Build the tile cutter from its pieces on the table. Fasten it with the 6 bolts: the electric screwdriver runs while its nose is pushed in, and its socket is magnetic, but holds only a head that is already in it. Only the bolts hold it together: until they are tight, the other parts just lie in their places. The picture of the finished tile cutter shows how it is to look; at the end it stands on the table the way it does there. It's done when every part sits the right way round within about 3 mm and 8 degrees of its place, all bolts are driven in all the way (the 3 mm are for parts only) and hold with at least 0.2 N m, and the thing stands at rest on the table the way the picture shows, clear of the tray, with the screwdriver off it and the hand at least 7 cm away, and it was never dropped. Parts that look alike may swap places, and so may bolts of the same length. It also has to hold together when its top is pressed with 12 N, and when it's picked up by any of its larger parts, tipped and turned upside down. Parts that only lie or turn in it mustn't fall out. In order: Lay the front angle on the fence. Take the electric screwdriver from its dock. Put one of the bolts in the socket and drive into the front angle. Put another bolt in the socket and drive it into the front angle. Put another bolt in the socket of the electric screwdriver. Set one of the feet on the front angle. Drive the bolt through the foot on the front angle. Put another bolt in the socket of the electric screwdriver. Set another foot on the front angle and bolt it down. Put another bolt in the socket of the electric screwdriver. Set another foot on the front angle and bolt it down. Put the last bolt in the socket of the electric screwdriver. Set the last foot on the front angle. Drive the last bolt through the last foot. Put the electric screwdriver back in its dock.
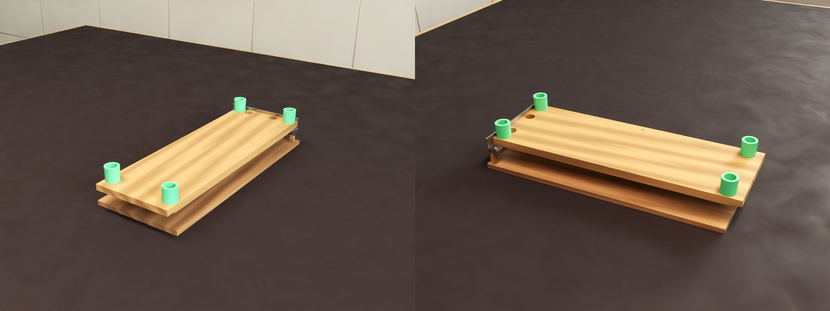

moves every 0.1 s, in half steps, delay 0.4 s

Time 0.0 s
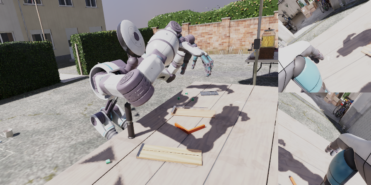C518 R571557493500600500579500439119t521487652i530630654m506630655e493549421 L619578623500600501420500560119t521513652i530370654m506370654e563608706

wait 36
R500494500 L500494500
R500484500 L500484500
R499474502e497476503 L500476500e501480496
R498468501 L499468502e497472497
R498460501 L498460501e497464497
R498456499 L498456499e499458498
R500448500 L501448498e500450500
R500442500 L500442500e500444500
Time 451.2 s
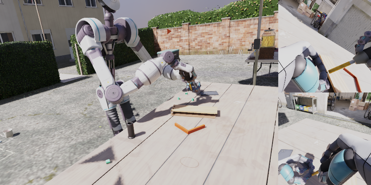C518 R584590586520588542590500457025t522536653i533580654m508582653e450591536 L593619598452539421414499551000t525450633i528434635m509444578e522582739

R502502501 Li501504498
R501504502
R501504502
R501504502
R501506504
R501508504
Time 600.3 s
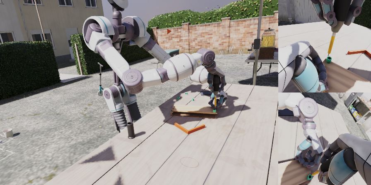C518 R614598534492600496592509538024t522536653i533579653m508582653e486564504 L615635548441577476462500592000t524450632i528433634m509445581e571580675

Li500502499
hold
hold
hold
hold
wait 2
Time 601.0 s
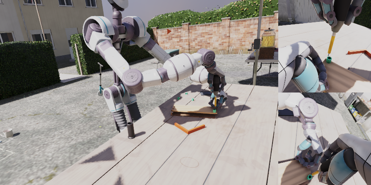C518 R614598534492600496592509538024t522536653i533579653m508582653e486564504 L615635548441577476462500592000t524450632i528433635m509445581e571580675

hold
hold
hold
hold
hold
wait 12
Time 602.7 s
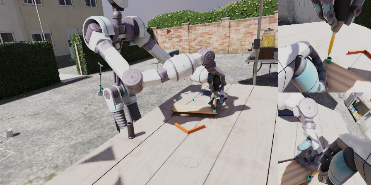C518 R614598534492600496592509538024t522536653i533579653m508582653e486564504 L615635548441577476462500592000t524450632i528433635m509445581e571580675

hold
hold
hold
hold
hold
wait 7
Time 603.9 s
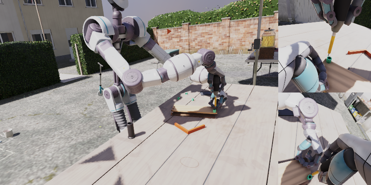C518 R614598534492600496592509538024t522536653i533579653m508582653e486564504 L615635548441577476462500592000t524450632i528433635m509445581e571580675

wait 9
Rm500485493
hold
hold
hold
hold
hold
hold
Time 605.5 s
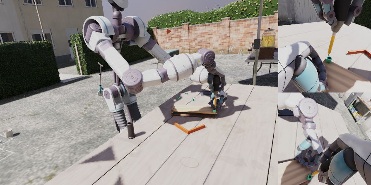C518 R614598534492600496592509538024t522536653i533579653m508582653e486564504 L615635548441577476462500592000t524450632i528433635m509445581e571580675

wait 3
R498500499
R492506498e493498494
R490514497
R492516498
R496518499m500485494
R498514499
R500510500
R500508500
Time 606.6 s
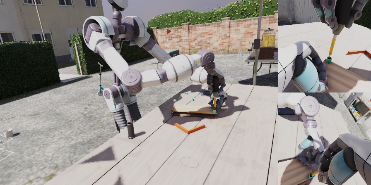C518 R613601533492600496592509538024t522536653i533579653m508582653e484564504 L615635548441577476462500592000t524450632i528433635m509445581e571580675

R499506502
hold
hold
hold
hold
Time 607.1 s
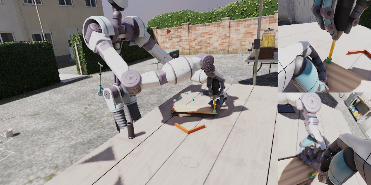C518 R613605533492600496592509538024t522536653i533579653m509582653e484565505 L616635548441577476462500592000t524450632i528433635m509445581e571580675

hold
hold
Rt502526491
hold
hold
R500498500
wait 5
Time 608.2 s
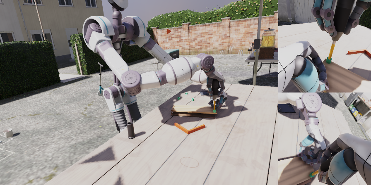C518 R613605533492600496592509538024t522536653i533579653m509582653e483566505 L615635548441577476462500592000t524450632i528433635m509445581e571580675

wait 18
Rt502526491
hold
hold
hold
R500498500
R500502500
R500506500
R498508499
R498508499
hold
hold
R501506498
hold
